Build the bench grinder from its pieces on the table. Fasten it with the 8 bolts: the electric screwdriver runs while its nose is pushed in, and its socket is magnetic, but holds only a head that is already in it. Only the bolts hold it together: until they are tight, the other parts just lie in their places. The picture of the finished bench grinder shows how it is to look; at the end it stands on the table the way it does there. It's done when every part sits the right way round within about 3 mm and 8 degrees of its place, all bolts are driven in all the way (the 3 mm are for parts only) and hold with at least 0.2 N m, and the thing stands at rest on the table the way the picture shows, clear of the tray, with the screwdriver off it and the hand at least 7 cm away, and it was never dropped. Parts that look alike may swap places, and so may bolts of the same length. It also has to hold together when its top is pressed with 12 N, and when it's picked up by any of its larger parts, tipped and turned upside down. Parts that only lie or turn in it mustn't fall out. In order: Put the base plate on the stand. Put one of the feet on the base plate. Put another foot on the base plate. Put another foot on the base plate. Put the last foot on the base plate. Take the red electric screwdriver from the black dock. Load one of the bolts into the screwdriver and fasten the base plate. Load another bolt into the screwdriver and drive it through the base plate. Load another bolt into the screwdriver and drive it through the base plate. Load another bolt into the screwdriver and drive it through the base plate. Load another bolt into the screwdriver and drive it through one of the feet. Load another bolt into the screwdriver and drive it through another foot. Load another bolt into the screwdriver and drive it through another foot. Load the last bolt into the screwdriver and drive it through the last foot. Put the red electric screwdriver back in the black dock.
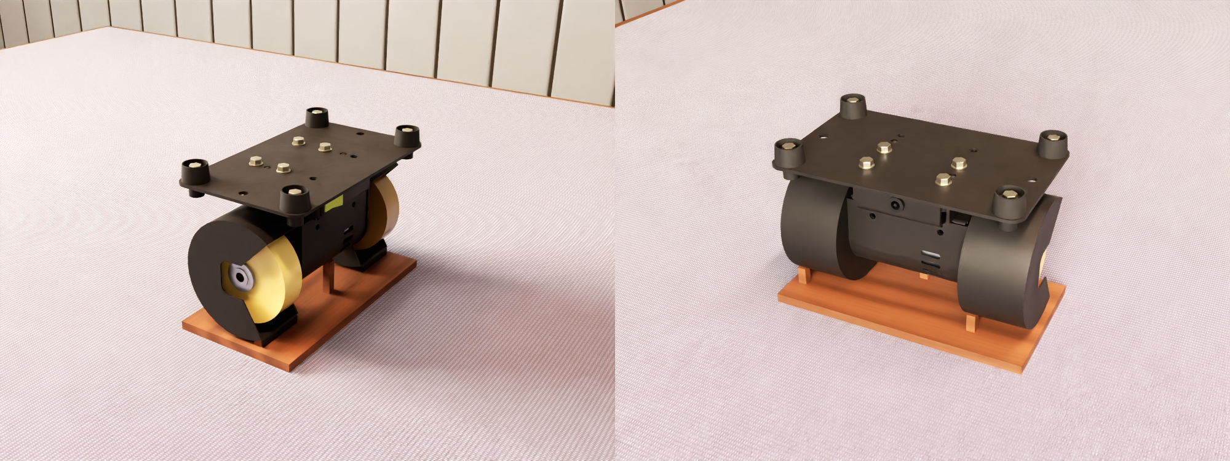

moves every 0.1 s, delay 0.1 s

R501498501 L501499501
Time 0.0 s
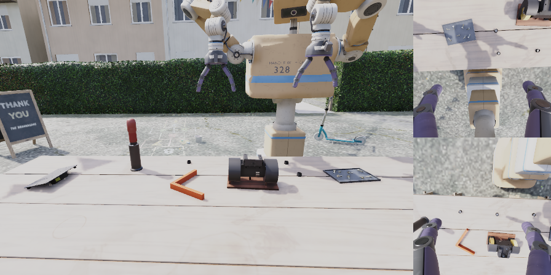C516 R511517483501600500600499494126t500426646i500574647e488427531 L604512461500600500400500506126t500575646i500426647e654439481

hold
L502499502
hold
hold
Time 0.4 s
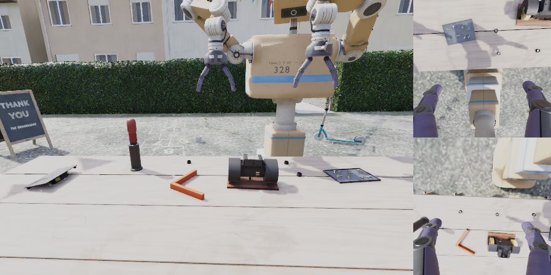C516 R511517483501600500600499494126t500426646i500574647e488427531 L604513461500600500400500506126t500575646i500426647e654439481

hold
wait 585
B500496501
B500489502
B501482504
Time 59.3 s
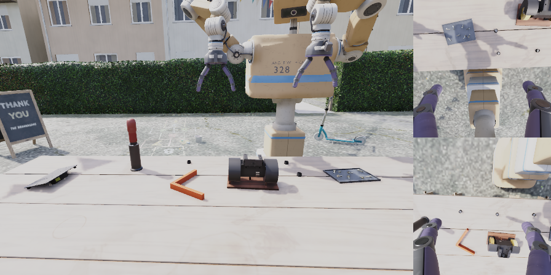C516 R510517483500600500600500494126t500426646i500574647e486427531 L603513461500600500400500506126t500575646i500426647e652439481

B502475506
B502468507
B502461508
B502455509
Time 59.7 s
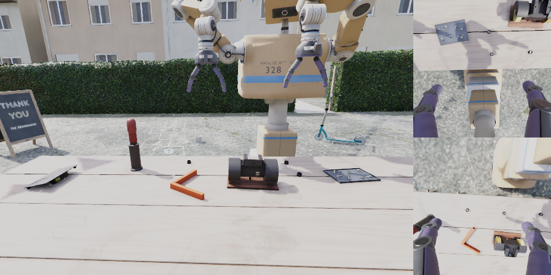C516 R497517481501600500600499496126t500426646i500574647e473427529 L591513461500600500400500504126t500575646i500426647e639439482

R500499502 B502450511
B503445512
B503441512
B503439513
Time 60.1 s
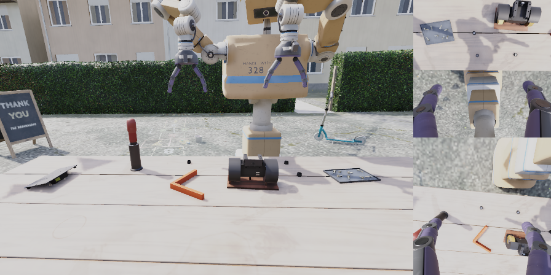C516 R475517477501600500600499500126t500426646i500574647e450427524 L570513461500600500400500500126t500575646i500426647e618439483

B503435514
B504434514
B504433514
B503434514
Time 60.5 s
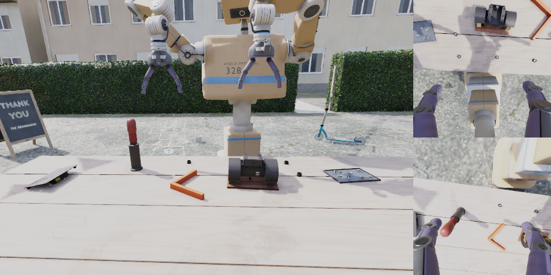C516 R450517471501600500600499504126t500426646i500574647e422427517 L545513459500600500400500496126t500575646i500426647e592439483

B503435514
B504437514
B504441513
B503443512
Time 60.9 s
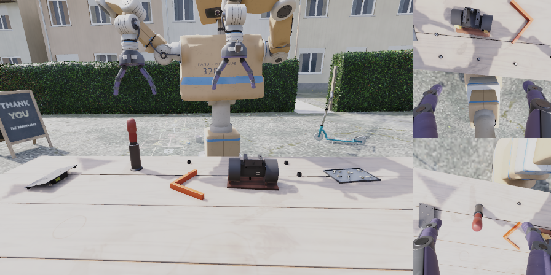C516 R426517465501600500600499508126t500426646i500574647e397427509 L521512456500600500400500492126t500575646i500426647e568439483

B502448511
B502453510
B502459508
B502466507
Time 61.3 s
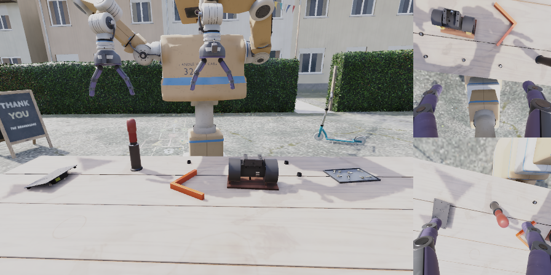C516 R407517459501600500599499511126t500426646i500574647e377427503 L503512454500600500401500489126t500575646i500426647e549439481

B501473506
B501481504
B501487503
hold
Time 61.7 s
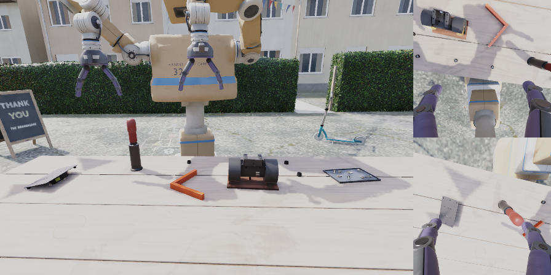C516 R400517457501600500599499513126t500426646i500574647e369427500 L495512452500600500401500487126t500575646i500426647e541439481

hold
hold
hold
hold
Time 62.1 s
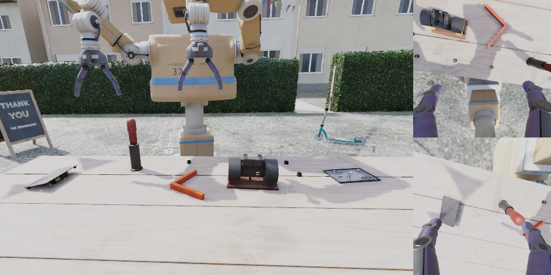C516 R400517456501600500599499513126t500426646i500574647e368427499 L495513452500600500401500487126t500575646i500426647e540439481

R500499501
hold
hold
hold
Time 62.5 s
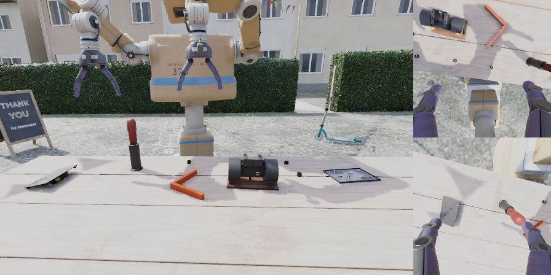C516 R400517456501600500599499512126t500426646i500574647e368427499 L495513452500600500401500487126t500575646i500426647e540439481

hold
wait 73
R500498501
R498497500499499499500
R495495498498498498500
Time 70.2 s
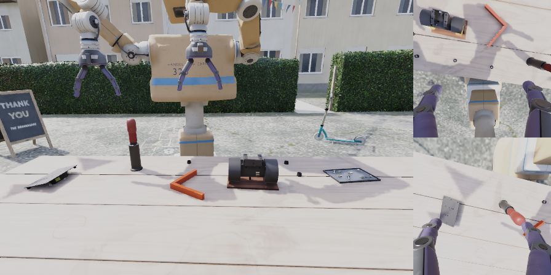C516 R399517456501600499599499513126t500426646i500574647e368428500 L495513452500600500401500487126t500575646i500426647e540439481

R491494497497498498500
R487493496496497498500e491504512
R484493494495496497500
R482492494493495496500e486508517
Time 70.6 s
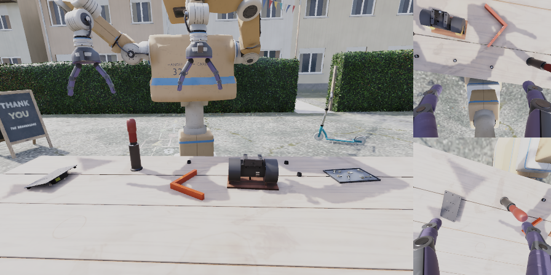C516 R393515453506600494598495518126t500426646i500574647e363430506 L495513452500600500401500487126t500575646i500426647e540439481

R481493494492493495500
R479494495492491495500
R478496495492490495500e484518519
R479499495491489495500
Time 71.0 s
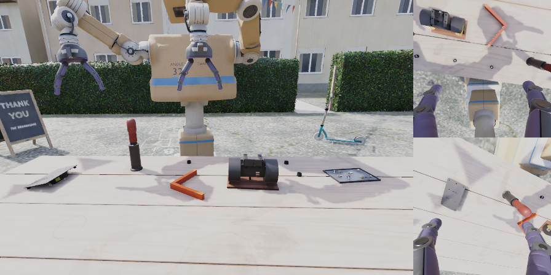C516 R384513450516597483594490532126t500426646i500574647e355437515 L495513452500600500401500487126t500575646i500426647e540439481

R481502495490487495500
R483505495489484495500
R486509495488481495500e483534510
R491513493487479496500e484539504
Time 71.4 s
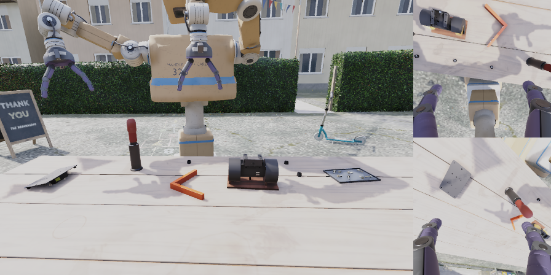C516 R376515448530592473583489555126t500426646i500574647e348450522 L495512452500600500401500487126t500575646i500426647e540439481

R498516490486477497500e487539498
R504518489486475498500e490537492
R509522489486472500500e493536486
R514527490486468502500e497535480
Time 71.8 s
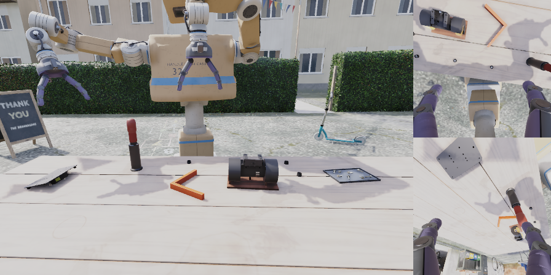C516 R377524442545584469555501583126t500426646i500574647e343466519 L495512452500600500401500487126t500575646i500426647e541439480

R518529492487467503500
R521528493487465504500
R521526493486464506500e505519468
R520523494486463508500e508512467
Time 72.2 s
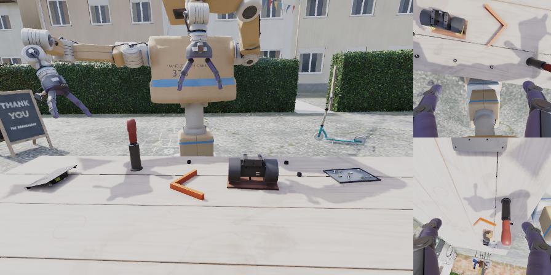C516 R386537438554582480505521598126t500426646i500574647e344477508 L495512452500600500401500487126t500575646i500426647e540439481

R517519494486462509500e510504466 Le497500500
R512515493486462511500e512498467
R506509492484457514500e514490465
R498504491485458515500e515482467
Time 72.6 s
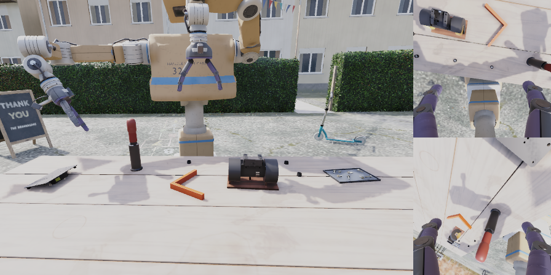C516 R390545436549587492450536579126t500426646i500574647e349477494 L495512452500600500401500487126t500575646i500426647e541438480

R491502493488464514500e514482474
R485498494490468514500e513481480
R480495495492471514500e513479483
R476491496493474515500e513478486
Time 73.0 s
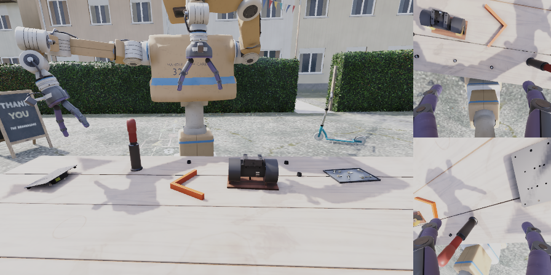C516 R383545432533595499413530538126t500426646i500574647e354469486 L495513452500600500401500487126t500575646i500426647e540440481

R475488496494477514500
R474487497496479513500e511479491
R473485498497481513500
R475483499498485512500e510481495
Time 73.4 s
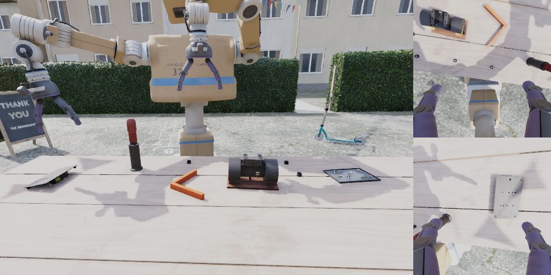C516 R370540430513599500401513506126t500426646i500574647e358459483 L495512452500600500401500487126t500575646i500426647e540439481

R478484500499488510500
R481485500499490508500e508486497
R485488501499492506500
R490491502499495505500
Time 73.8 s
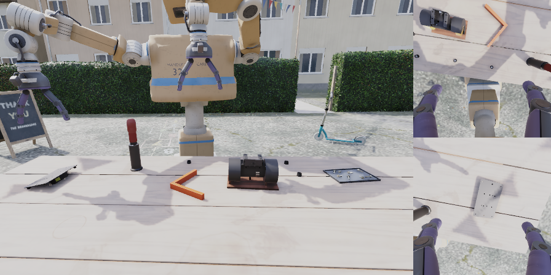C516 R361534430502600500401502490126t500426646i500574647e360454483 L495512452500600500401500487126t500575646i500426647e540439481

R495494502500498503500
hold
hold
hold
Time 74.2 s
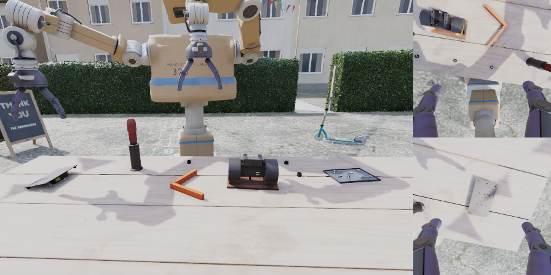C516 R359533430499600500401499488126t500426646i500574647e360453483 L495513452500600500401500487126t500575646i500426647e540439481

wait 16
R501499501t500502500i500499500
R500504502500500499500t500508503i500488504
R499511502500502498500t500515505i500476506
R498522502500504496500t500524505i500463505
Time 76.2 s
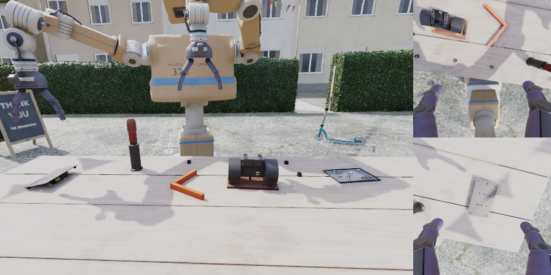C516 R359536430501600500401501489115t500433649i500564650e360454482 L495513452500600500401500487126t500575646i500426647e540439481

R497531502500505494500i500469503
R496539502499507493500t500516500i500475499
R496544502499508492500t500509498i500488497e494531497
R496547503500508491500t500489496i500511494
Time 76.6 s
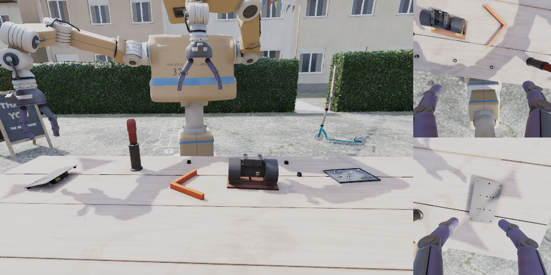C516 R357554430511599500401511499059t500456651i500530651e357465481 L495513452500600500401500487126t500575646i500426647e540439481

R496546503499508492500t500494495i500519495
R496546502499507493500t500496496
R497542501499506494500
R499535502499505495500
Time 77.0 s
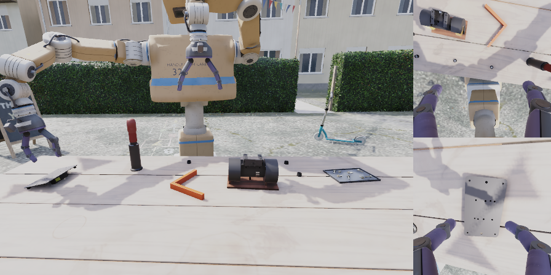C516 R356574430522597499403522509082t500450646i500548647e358477478 L495512452500600500401500487126t500575646i500426647e541439481

R500527503499503497500
R501515502
R500506502
hold
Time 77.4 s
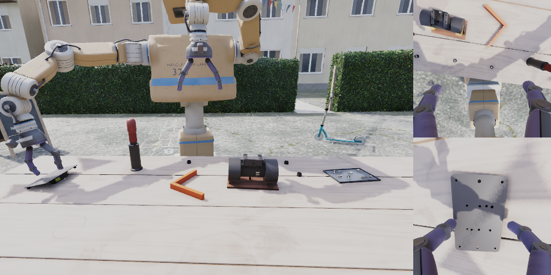C516 R355583431525597498404525512083t500450646i500549646e359483477 L495512452500600500401500487126t500575646i500426647e541439481

R501498501499500500500
hold
hold
R501498502
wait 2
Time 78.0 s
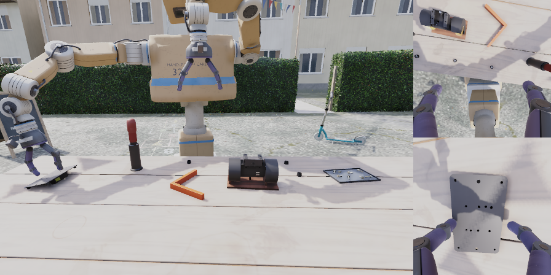C516 R355583431525597497404525512083t500450646i500549646e359483477 L495513452500600500401500487126t500575646i500426647e541439481

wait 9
R502498501
R503499501
R503503501
R503507501500501501500
R503506501500501504500
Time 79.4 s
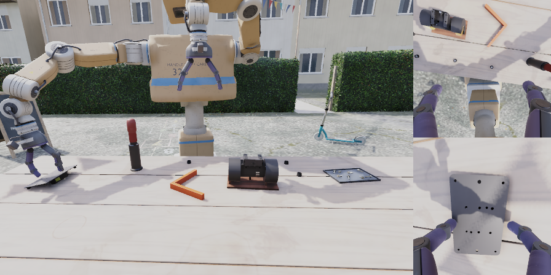C516 R356585431525597497404525512083t500450646i500549646e360484477 L495513452500600500401500487126t500575646i500426647e541439481

R504503501500500506500
R503500501500500505500
R501499502
hold
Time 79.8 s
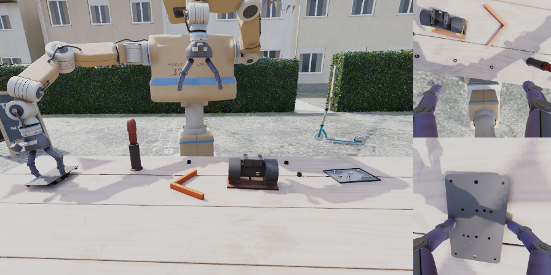C516 R357586430519598497403519513084t500449646i500549646e360484477 L495513452500600500401500487126t500575646i500426647e540439481

hold
Rt500502500
hold
Rt500503501
hold
Rt500503501
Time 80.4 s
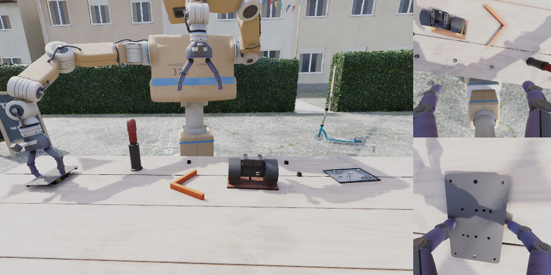C516 R357586431519598497403519513085t500449646i500549646e360484477 L495513452500600500401500487126t500575646i500426647e540439481

Rt500504500
hold
hold
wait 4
R504499501
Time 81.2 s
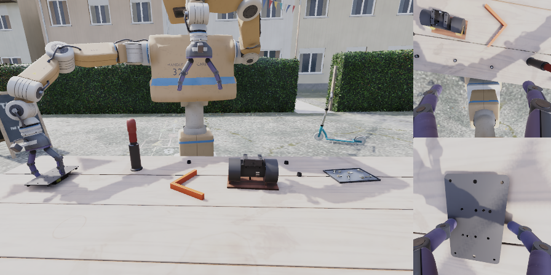C516 R357586431519598497403519512083t500450646i500549646e360484477 L495513452500600500401500487126t500575646i500426647e540439481

R507500500
R510499500500499500500
R511498500t500498500i500502500
R509498500t500495500i500503500
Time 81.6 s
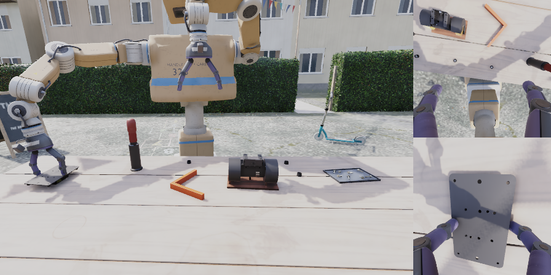C516 R360586430519598498403519512081t500453646i500550646e360483476 L495513452500600500401500487126t500575646i500426647e540439481

R508498501i500502500
R507497501500500501500t500492500i500504500
R506497501t500497500i500501500
R505498501500500501500t500495500i500505500
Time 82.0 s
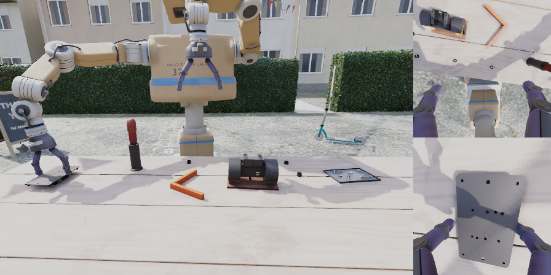C516 R362586430519598498402519512095t500445646i500556646e360483476 L495513452500600500401500487126t500575646i500426647e541439481

R505499501500500502500
R505499500500500502500
R503498501i500500501
Ri500498501
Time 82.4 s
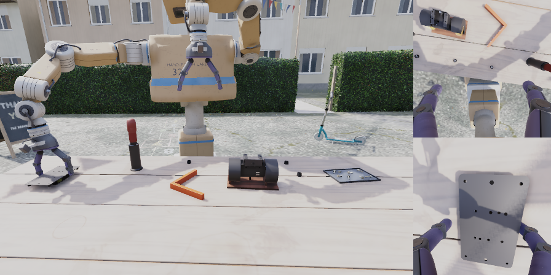C516 R363586430516599498402517512103t500442646i500561646e360483476 L495513452500600500401500487126t500575646i500426647e541439481

Ri500497501
Ri500496501
Ri500495501
hold
Ri500495501
Ri500495500
Ri500494500
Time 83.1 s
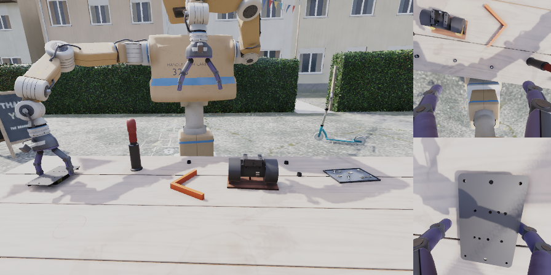C516 R363586430516599498402517512101t500442646i500559647e360483476 L495513452500600500401500487126t500575646i500426647e541439481

hold
hold
hold
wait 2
R502499501500500502500i500498501
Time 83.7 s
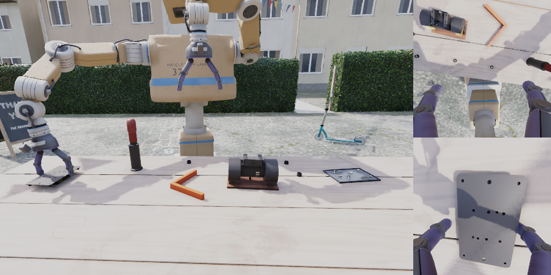C516 R363586430516599498402517512098t500442646i500556646e360483476 L495513452500600500401500487126t500575646i500426647e541439481

R503501501501500506500
R503502501501500509500i500499501
R503503501501500511500
R503503500501500511500i500498500
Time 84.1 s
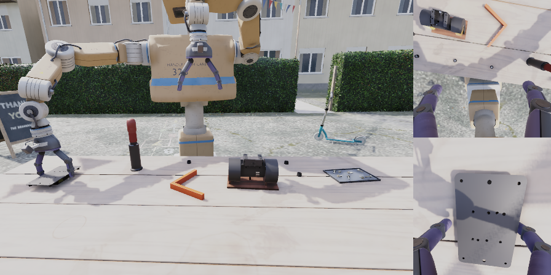C516 R363588430507600499401507512099t500442646i500557647e362483474 L495513452500600500401500487126t500575646i500426647e541439481

hold
hold
R501498502
Rt500505500i500499500
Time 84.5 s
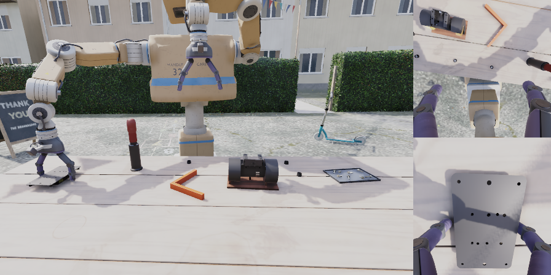C516 R364589429500600500401500512099t500442646i500557647e364483472 L495513452500600500401500487126t500575646i500426647e540439481

Ri500501500
hold
Rt500502500
hold
